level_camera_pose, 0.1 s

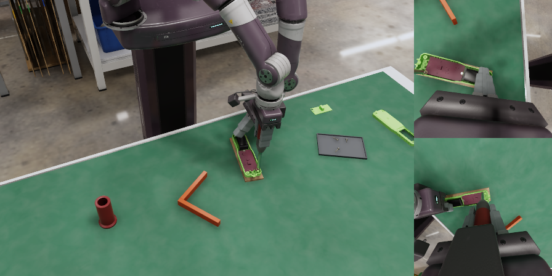R 158 772 803, -1 100 1, 21 1 -98, 32. L 109 872 928, -55 81 -18, -30 0 95, 0. Base. Camera 1682, 1 69 72, 100 -1 0
R540693451499600501521501402032 L527718482445581482470500595000 B500500500

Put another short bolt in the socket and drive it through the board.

R540693451499600501521501402022 L527719482445582483470500595000
